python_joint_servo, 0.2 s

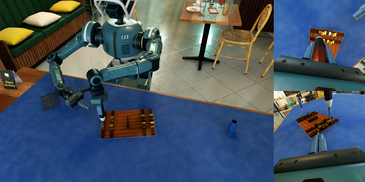R joints 49 47 -68 94 -45 37 -81, 486 -57 822, 16 94 -29, 99 -17 1, 2. L joints 99 15 -93 61 -83 93 -28, 576 92 927, 0 0 -100, -96 -28 0, 30. Torso joints 294. Base. Camera 1201 518 1663, -72 -26 -64, -32 95 -3
right.servo_j([0.863, 0.828, -1.193, 1.646, -0.783, 0.645, -1.411])
right.gripper.move(0.002)
left.servo_j([1.721, 0.268, -1.618, 1.059, -1.446, 1.631, -0.496])
left.gripper.move(0.030)
torso.move(0.294)
base.move(0.000, 0.000, 0.000)

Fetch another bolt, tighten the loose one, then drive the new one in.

right.servo_j([0.863, 0.829, -1.192, 1.647, -0.783, 0.645, -1.411])
right.gripper.move(0.000)
left.servo_j([1.731, 0.266, -1.613, 1.054, -1.441, 1.642, -0.498])
left.gripper.move(0.000)
